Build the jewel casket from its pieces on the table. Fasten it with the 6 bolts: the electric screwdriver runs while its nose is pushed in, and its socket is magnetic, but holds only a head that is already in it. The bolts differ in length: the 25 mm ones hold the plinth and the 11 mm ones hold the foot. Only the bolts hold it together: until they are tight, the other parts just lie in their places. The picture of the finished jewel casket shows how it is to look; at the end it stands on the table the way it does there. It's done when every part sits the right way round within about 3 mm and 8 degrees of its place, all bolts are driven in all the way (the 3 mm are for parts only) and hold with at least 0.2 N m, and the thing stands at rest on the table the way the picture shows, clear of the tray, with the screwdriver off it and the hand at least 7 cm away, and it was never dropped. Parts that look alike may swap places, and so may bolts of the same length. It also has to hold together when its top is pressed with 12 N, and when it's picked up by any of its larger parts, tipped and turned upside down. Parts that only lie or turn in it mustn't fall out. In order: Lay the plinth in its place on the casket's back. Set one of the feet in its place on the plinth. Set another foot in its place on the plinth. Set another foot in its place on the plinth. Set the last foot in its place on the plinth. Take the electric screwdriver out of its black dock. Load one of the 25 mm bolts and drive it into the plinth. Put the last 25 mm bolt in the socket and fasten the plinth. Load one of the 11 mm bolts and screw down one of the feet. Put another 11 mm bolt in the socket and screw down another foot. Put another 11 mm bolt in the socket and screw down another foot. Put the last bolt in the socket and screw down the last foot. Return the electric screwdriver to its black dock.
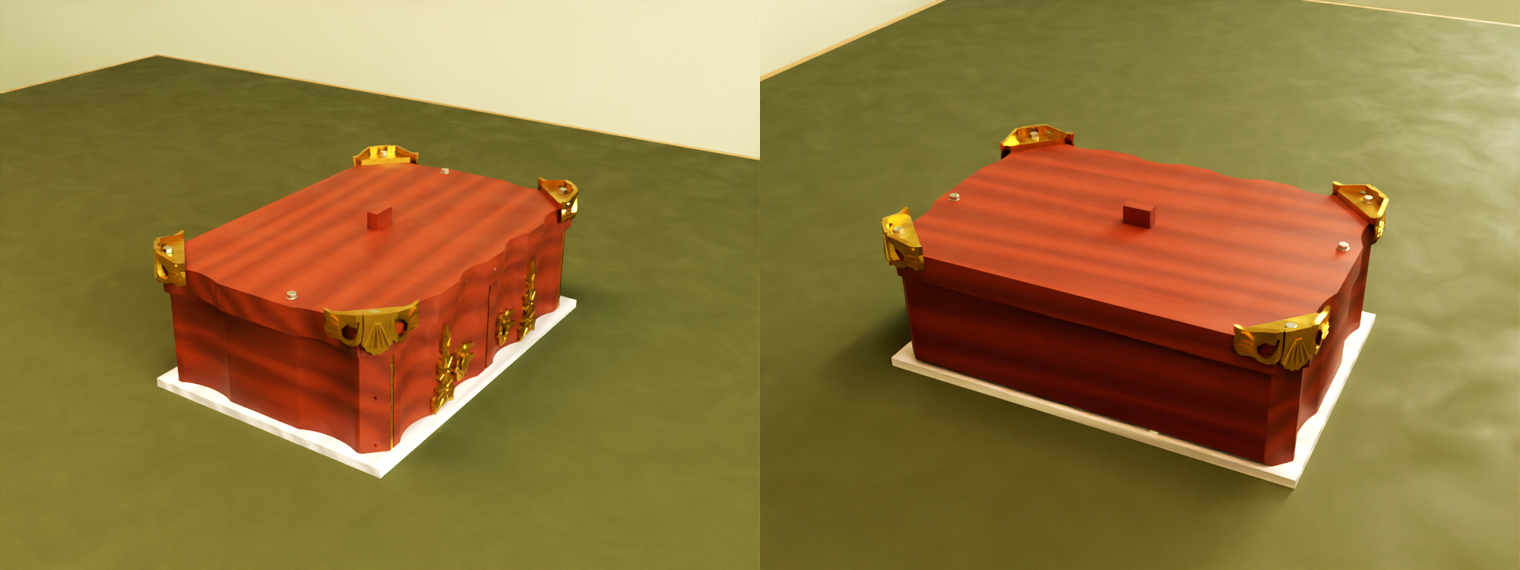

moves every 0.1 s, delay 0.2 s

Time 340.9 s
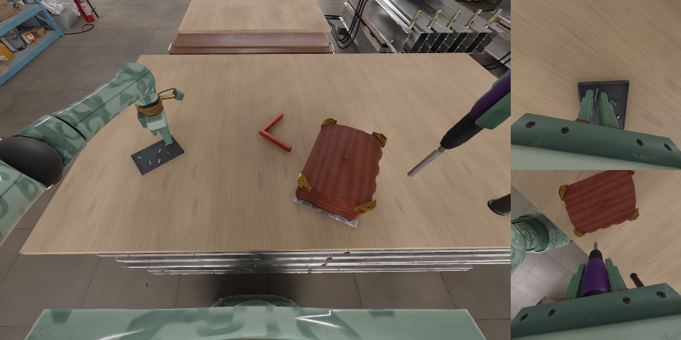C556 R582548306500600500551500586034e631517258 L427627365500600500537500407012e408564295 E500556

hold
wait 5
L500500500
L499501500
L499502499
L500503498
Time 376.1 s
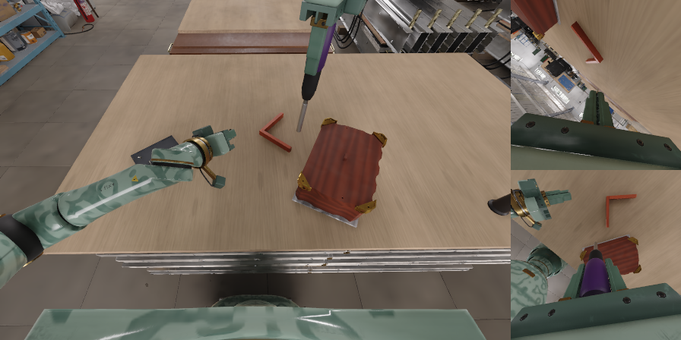C556 R525548340500600499551501586034e582506299 L486601349545538581415547525002e397587271 E500556

R467506518 L529505501528506515500
R478509512 L521504507520503511500
R490510505 L512502511509501505500
R497508501 L507501510
R499505500 L504500507
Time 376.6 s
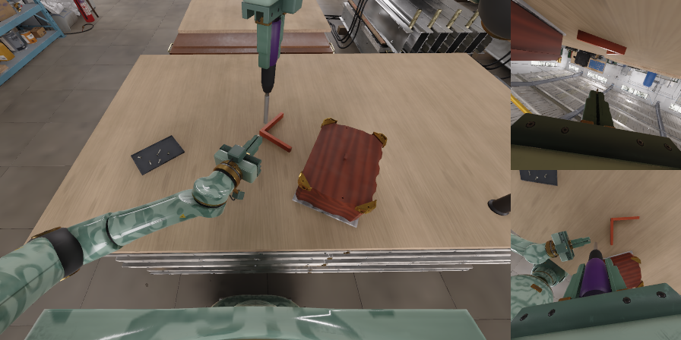C556 R506552350500600499551500586034e560511304 L504603348551506586414500551002e412596270 E500556

R500504499 L501500504
R500502498 L501500502
L501499501
hold
hold
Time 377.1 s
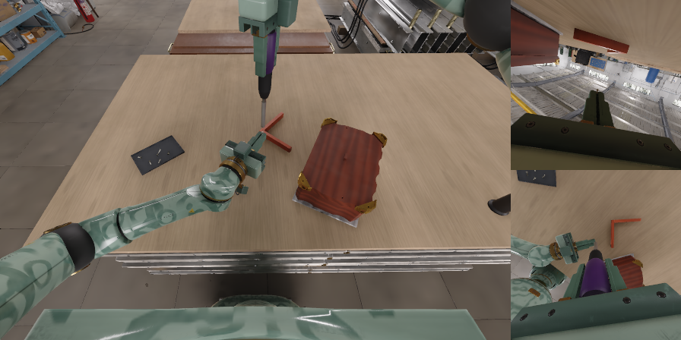C556 R506555350500600500551500586034e560512304 L506603351551506586414500551002e413596271 E500556

hold
hold
hold
L500500499501500500500
hold
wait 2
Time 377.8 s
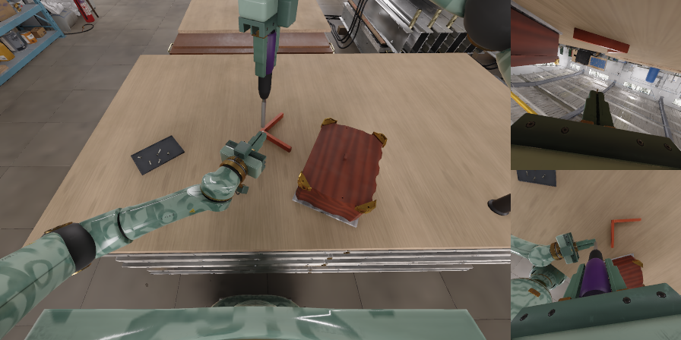C556 R506555350500600500551500586034e560512304 L506603351551505586414499551002e413596271 E500556

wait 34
R500500499
R499503498500499500500
R499504497500499499500
R500503498
R500503499
R501502499
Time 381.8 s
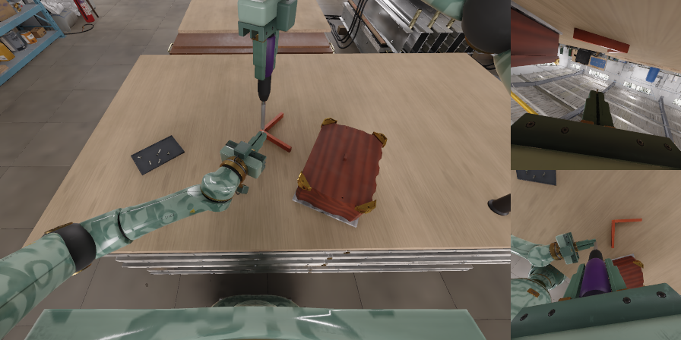C556 R505557350501600500550500586034e560513304 L506603351551505586414500551002e413596271 E500556

R500501498 L500499500
R500501498
R500501499
L500499499
R500500499
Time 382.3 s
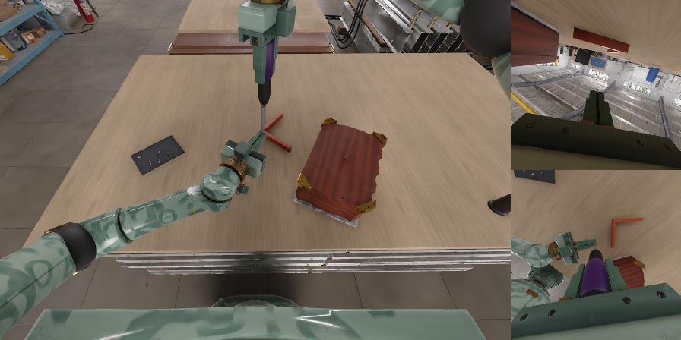C556 R506559350501600500550500586034e561514305 L506603351551505586414500551002e413596271 E500556

R500501499
R500502499
R500502499
R500503499
R500503499
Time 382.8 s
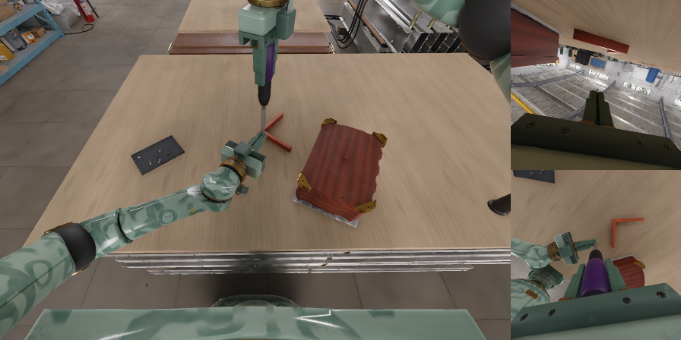C556 R506560350501600500550500586034e561514305 L506604351551506586414500551002e413596271 E500556

R500503499
R500503499
hold
hold
L500497500501500499490
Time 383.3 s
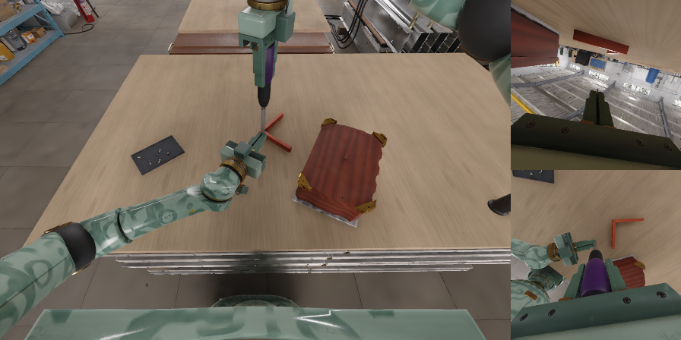C556 R505561350500600500550500586034e561515305 L506604351551506586414500551001e413596271 E500556

L500497500502500499500
L500498499503500498500
L500498500504500498500
L500497500503500498500
L500498499502500499500
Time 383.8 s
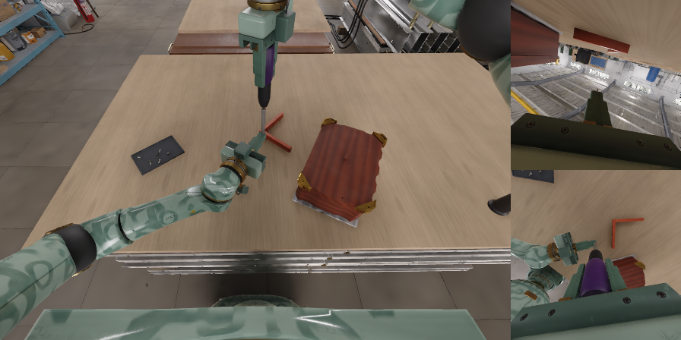C556 R505561350501600500550500586034e561515305 L506604351551504586414500551000e414597270 E500556

L500498499
R501499499
R501497499
R500497499
hold
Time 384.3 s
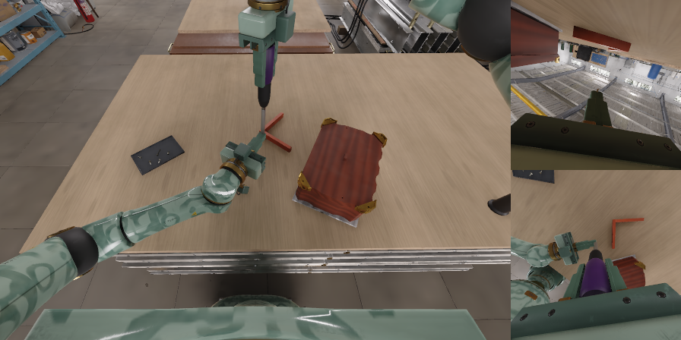C556 R506560350500600500550500586034e561515305 L506603351551500586414499551000e414598270 E500556

R500498499
R500498499
hold
hold
hold
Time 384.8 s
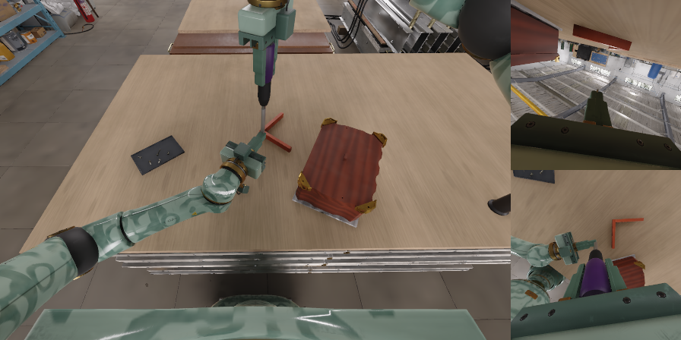C556 R505560350500600500550500586034e561515305 L506603351551500586414499551000e414598270 E500556

hold
hold
hold
hold
hold
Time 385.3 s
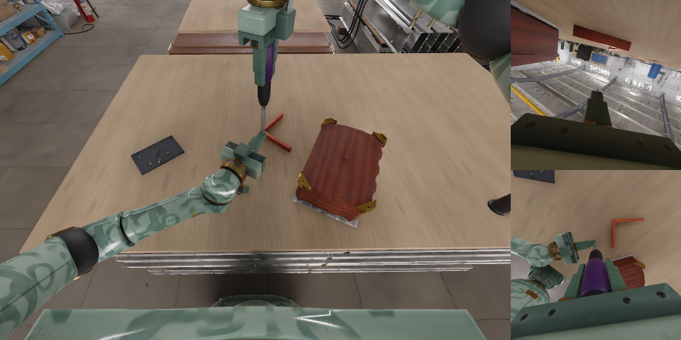C556 R505560350501600500550500586034e561514305 L506603351551500586414499551000e414598270 E500556

hold
hold
hold
hold
hold
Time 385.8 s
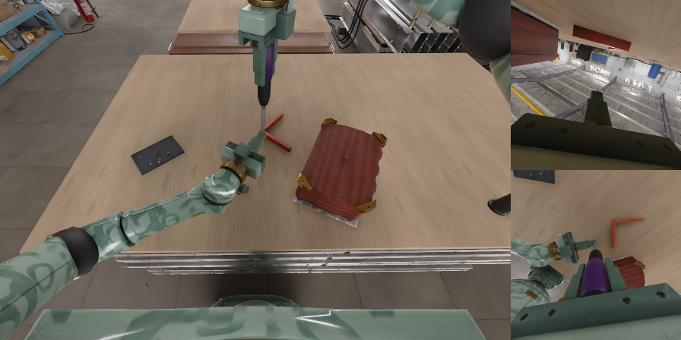C556 R505560350500600500550500586034e561514305 L506603351551500586414499551000e414598270 E500556

hold
hold
hold
hold
hold
